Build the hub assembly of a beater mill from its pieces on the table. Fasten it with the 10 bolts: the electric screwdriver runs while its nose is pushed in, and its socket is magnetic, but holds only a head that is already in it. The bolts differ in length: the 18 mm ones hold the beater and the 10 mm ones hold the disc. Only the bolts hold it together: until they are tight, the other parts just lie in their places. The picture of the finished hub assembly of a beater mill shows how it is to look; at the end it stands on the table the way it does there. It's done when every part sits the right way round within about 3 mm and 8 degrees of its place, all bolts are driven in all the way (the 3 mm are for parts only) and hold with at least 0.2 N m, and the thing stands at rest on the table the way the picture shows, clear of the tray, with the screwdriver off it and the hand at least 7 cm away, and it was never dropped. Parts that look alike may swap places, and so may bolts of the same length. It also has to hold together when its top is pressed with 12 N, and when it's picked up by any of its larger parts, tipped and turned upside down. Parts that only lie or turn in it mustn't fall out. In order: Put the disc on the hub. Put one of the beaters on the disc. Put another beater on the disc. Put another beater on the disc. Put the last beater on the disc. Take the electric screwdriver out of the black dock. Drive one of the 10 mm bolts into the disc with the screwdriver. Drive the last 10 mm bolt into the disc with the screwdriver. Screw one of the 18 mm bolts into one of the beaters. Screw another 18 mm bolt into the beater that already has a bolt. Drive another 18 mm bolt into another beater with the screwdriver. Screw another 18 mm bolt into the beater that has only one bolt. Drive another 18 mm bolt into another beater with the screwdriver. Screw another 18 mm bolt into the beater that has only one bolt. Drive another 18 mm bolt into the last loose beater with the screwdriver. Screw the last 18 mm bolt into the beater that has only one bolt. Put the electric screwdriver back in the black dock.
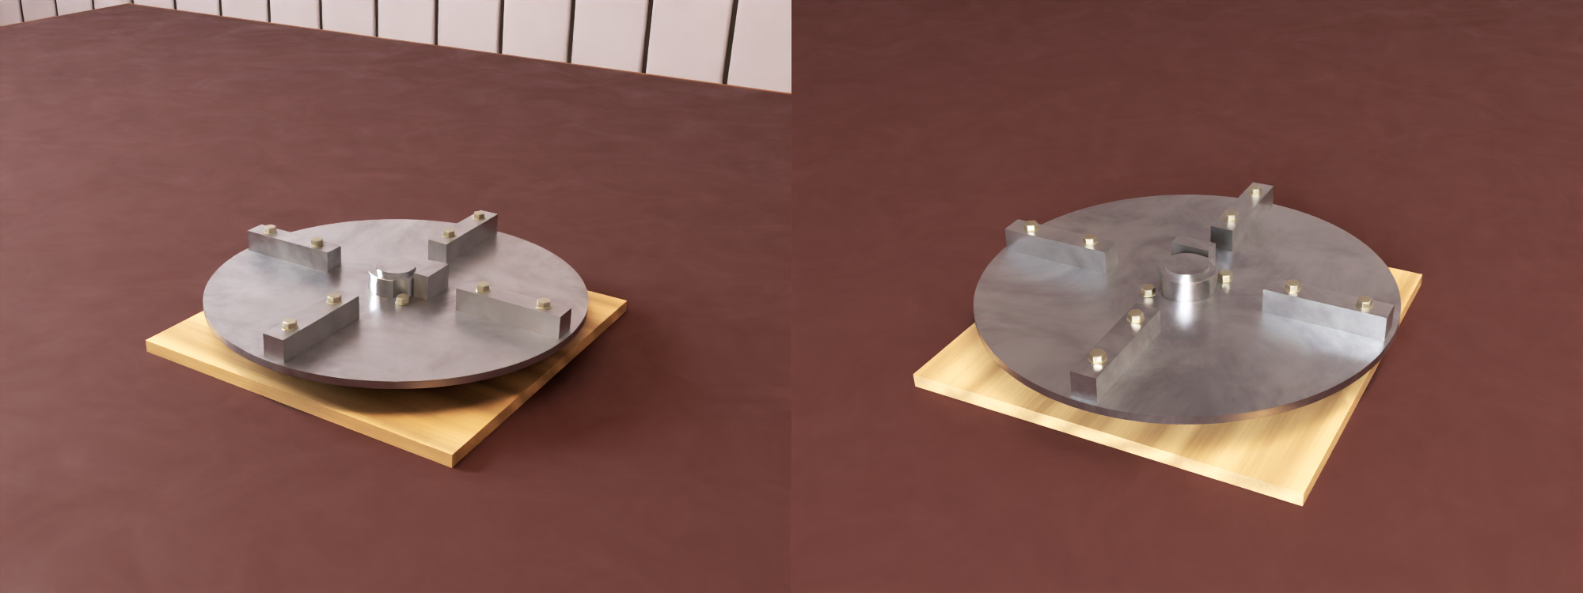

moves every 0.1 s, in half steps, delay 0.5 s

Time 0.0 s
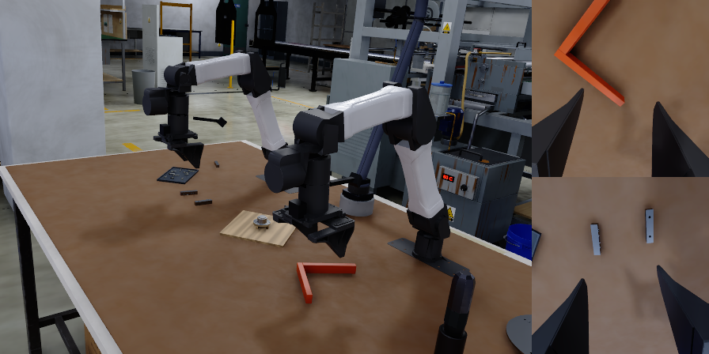C519 R453609591502600500557499418075 L537612470500600501557501418075

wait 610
L501498498
L506486492
L515474481501502498495
L533468452498504499500
L554472424497506501496
L575488411497506501500
L586502410497506501495
L594508417497508501500
L602510423498508499496
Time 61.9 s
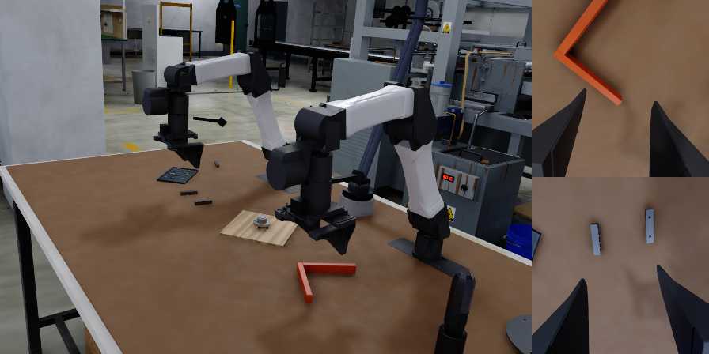C519 R453609591502600500557499418075 L539608467500600501557500418070

L605508427498508499500
L604506428497506501496
L609506436497506501500
L616508444497508501496
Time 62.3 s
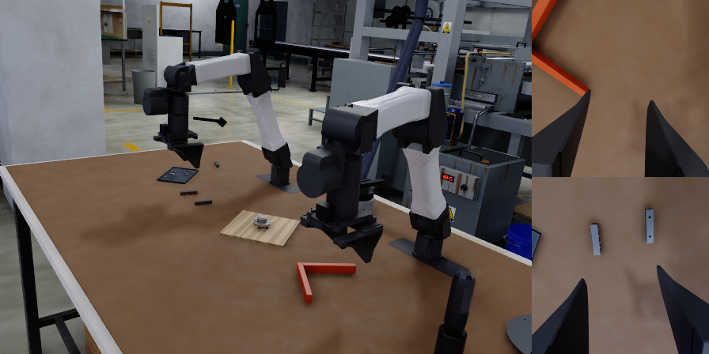C519 R453609591502600500557499418075 L552608451500600500554500416061

L620510453498508499500
L622512459498508499495
L621512465498506499500
L622510470497506501496
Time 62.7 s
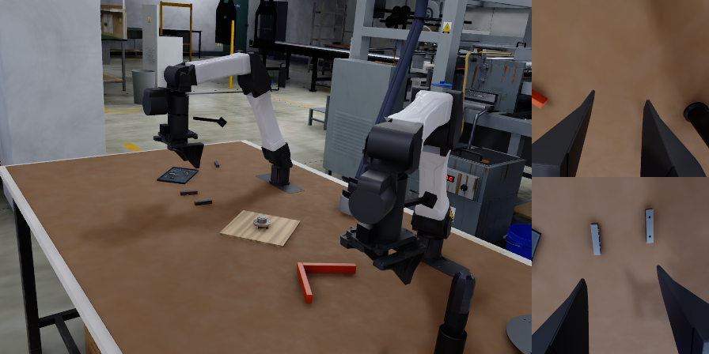C519 R453609591502600500557499418075 L570610439500600500550500413053

L623508477497508501500
L622508484497508501496
L623506491498508499500
L624504498498508499496
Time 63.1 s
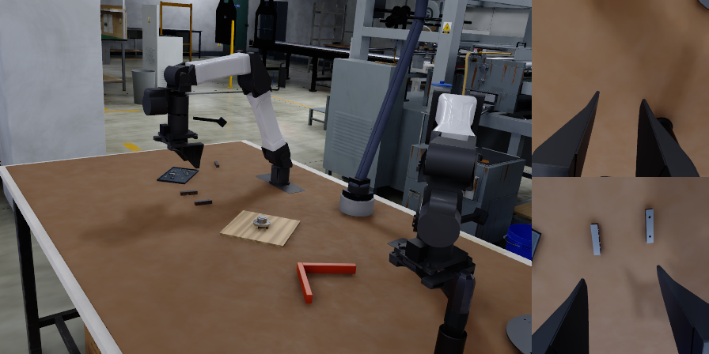C519 R453609591502600500557499418075 L590613430501600500546499411044

L626504506
L622510513497506501500
L601530515500506500500
L575546517503506499500
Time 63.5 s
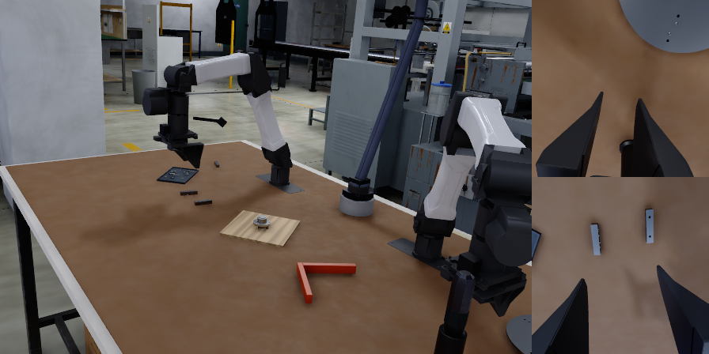C519 R453609591502600500557499418075 L611616426501600500542499409036

L545546513
L523536508502502501503
L509526505
L503518504504500502495
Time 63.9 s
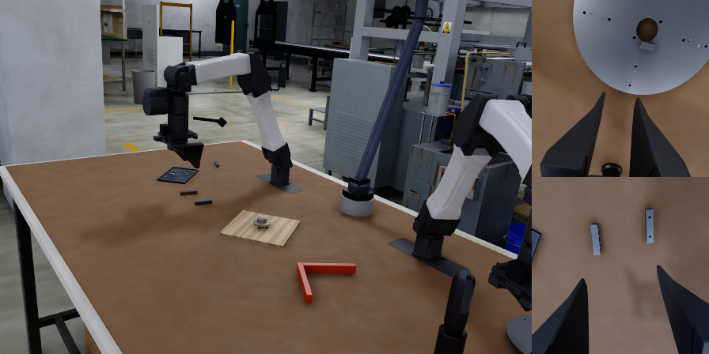C519 R453609591502600500557499418075 L631619427501600499539499408032

hold
hold
L503510504
hold
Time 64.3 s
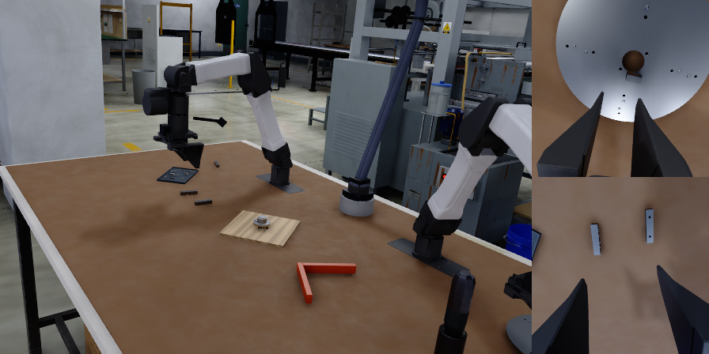C519 R453609591502600500557499418075 L636624428501600499537499407035

hold
hold
hold
hold
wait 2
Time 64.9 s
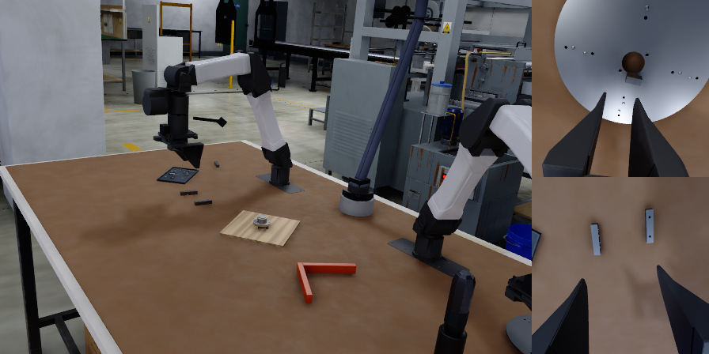C519 R453609591502600500557499418075 L636624429501600500538499407030

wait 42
L504512500499502502503
L512516495492502502500
L517528493487502502494
L516540495489502503500
L512542495
L508534498
L508536498497502501500
L508536498
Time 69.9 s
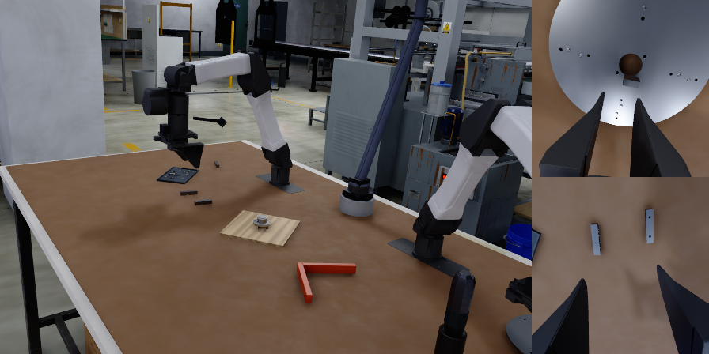C519 R453609591502600500557499418075 L638627428500600497537497407031

L508536498499502502473
hold
hold
hold
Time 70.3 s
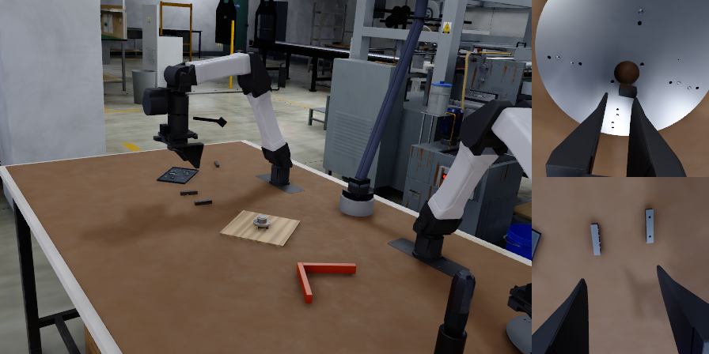C519 R453609591502600500557499418075 L639630428500600494536494407027

hold
hold
hold
hold
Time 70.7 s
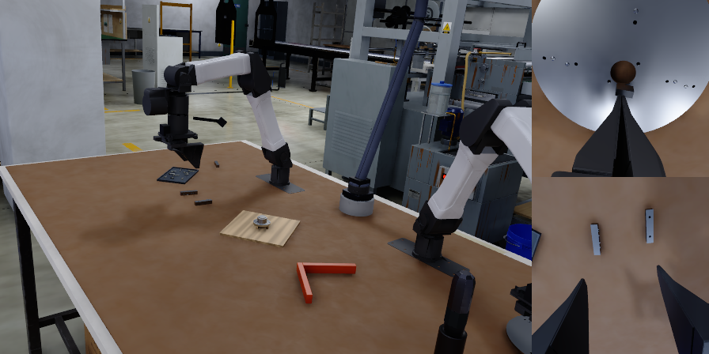C519 R453609591502600500557499418075 L639630427500600492536492407000

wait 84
L504534505505500503514
L503520504
L499502506505500503528
L501498512507500504500
L505494507506500501500
hold
L506496494
hold
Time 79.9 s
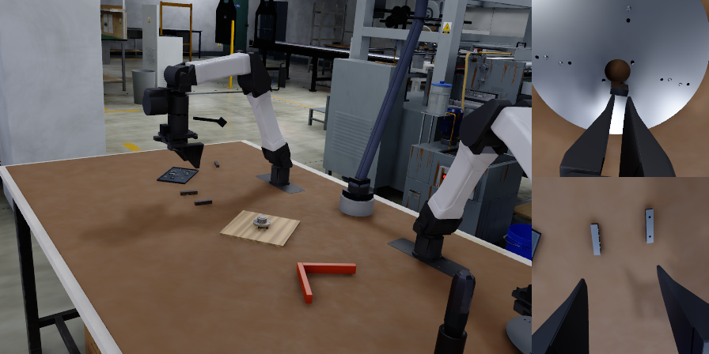C519 R453609591502600500557499418075 L639629426501600490536491407025

hold
L504502497500500500500
hold
hold
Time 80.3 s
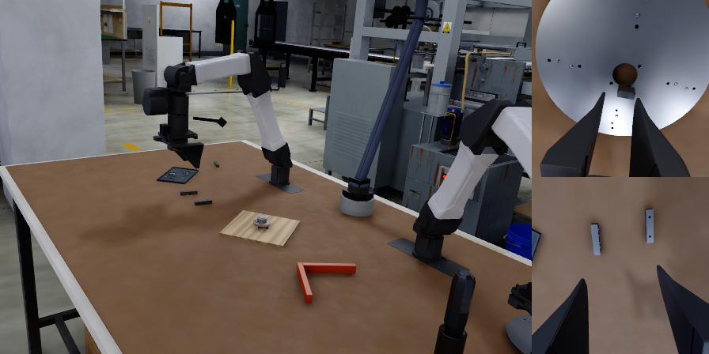C519 R453609591502600500557499418075 L639628428501600494536494407032

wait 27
L503510499502500501503
L502524501501500503500
L502532501501500503495
L501534503
L500528504
hold
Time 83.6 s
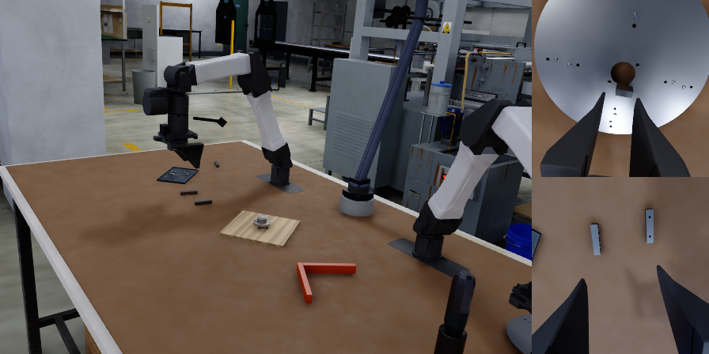C519 R453609591502600500557499418075 L640628427501600494536494407033

hold
hold
L500512504501500503470
hold
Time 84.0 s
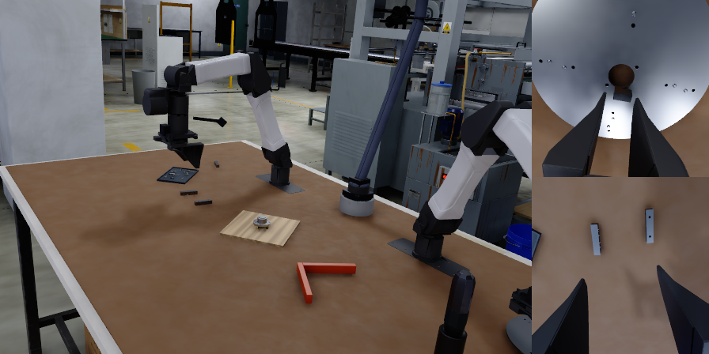C519 R453609591502600500557499418075 L640631427500600493536493407030

hold
L499510506504500502500
hold
hold
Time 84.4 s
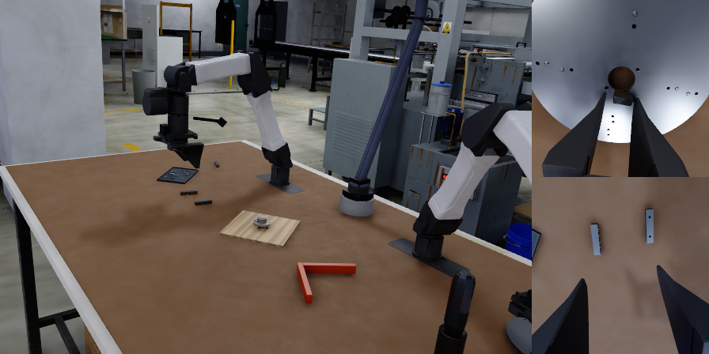C519 R453609591502600500557499418075 L640632427500600493536493407028

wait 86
R496506503500502500487 L504498502500500500500
R489524512503508499500 L515460485492500494500
R480546521503518499471 L521428473483500489500
R468568535503528499500 L521412473
R460580542502534501484 L518398475
R467576541502530501500 L506378480483498489500
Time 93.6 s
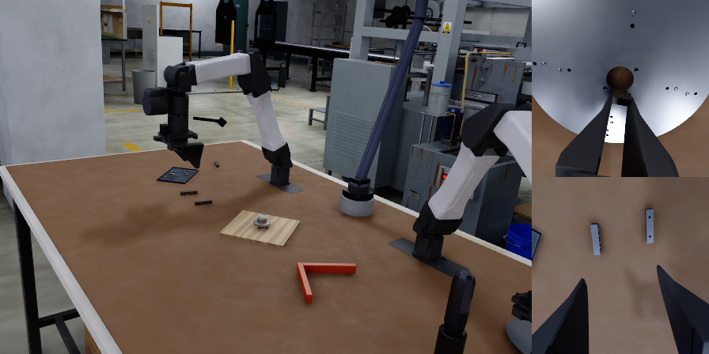C519 R453609591502600500557499418064 L640632426500600492536493407017

R478562533502522501500 L485368485483496489500
R490548524503514499500 L456378490484492492500
R494538515 L425402496488490493500
L405436504493488496500
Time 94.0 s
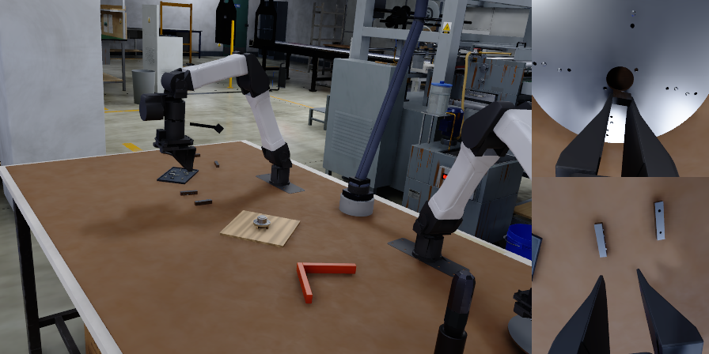C519 R448617595501600500546500411024 L640628425500600492536492407017

R501516507503504499503 L398460509495486497500
L397466511495484497500
R501510507503502499495 L399468514492484498500
L400472522494484499500
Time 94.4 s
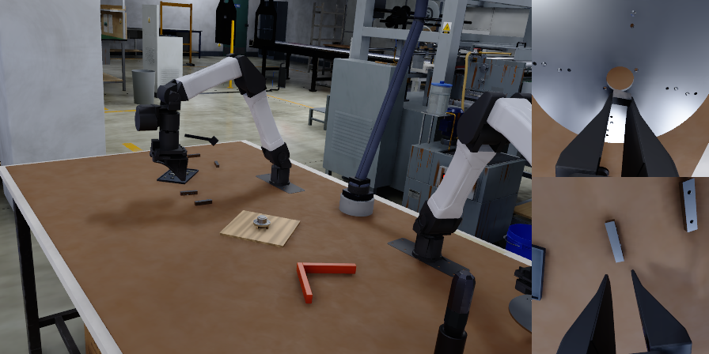C519 R445625599500600500538500407024 L632616424500599488539489408017

R500506504501502498500 L400474526494486499500
L400472530496486500500
L398468534496486500500
L401466538496484500500
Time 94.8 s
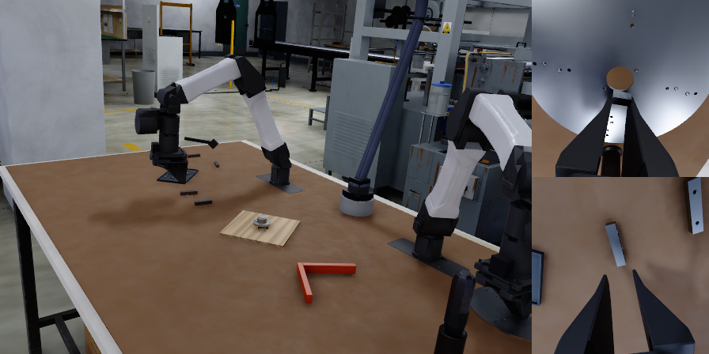C519 R445626599500600500537500407022 L613616426498599490546492412017

L402466543495484502500
L410468550495486502500
L415470557495486502500
L420472564496486503500
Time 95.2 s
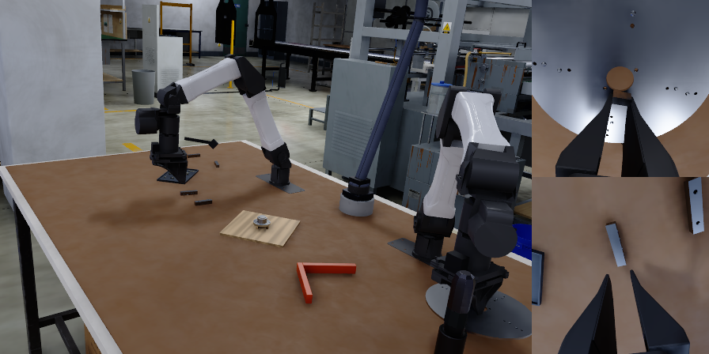C519 R445626599500600500537500407022 L594617430495599491554494416017

L420472569499486502500
L422472570499486502500
L420472569499486502500
L416474564500484504500
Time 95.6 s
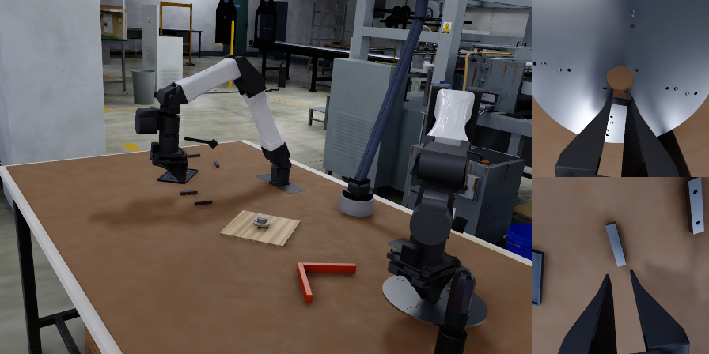C519 R445626599500600500537500407022 L576617437493599490561496421017

L413476560500484504500
L415474561503486504500
L419474568503486504500
L422472574503486504500
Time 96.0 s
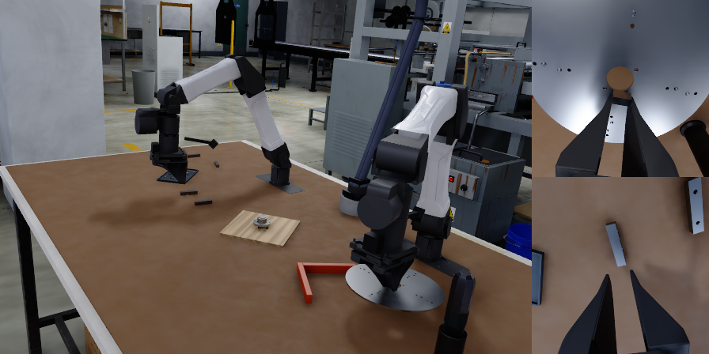C519 R445626599500600500537500407022 L560617448491599491567500426017

L422472583505486503500
L418472586506486506500
L419472588506488506500
L424470591506488506500
